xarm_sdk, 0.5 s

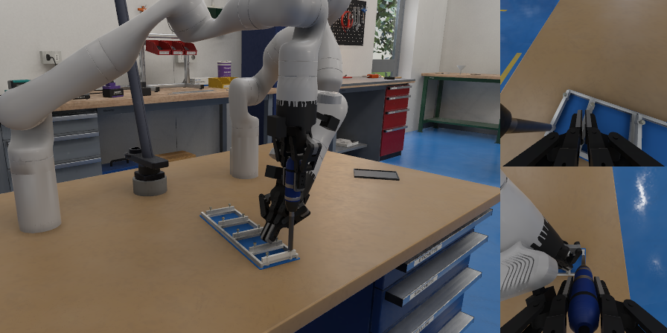R 578 -2 180, 0 0 -100, 97 -23 0, 31. L 526 -8 49, 8 -66 -74, -99 -11 0, 4. Camera 1093 -584 408, -71 65 -26, 67 74 1
right.set_servo_cartesian([578.2, -2.0, 179.6, 179.9, 0.0, 76.5])
right.set_gripper_position(304)
left.set_servo_cartesian([525.7, -8.4, 49.1, -179.7, -41.9, -83.8])
left.set_gripper_position(40)

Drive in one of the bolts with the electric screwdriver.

right.set_servo_cartesian([577.1, -2.0, 174.4, 179.8, 0.0, 76.4])
right.set_gripper_position(0)
left.set_gripper_position(70)
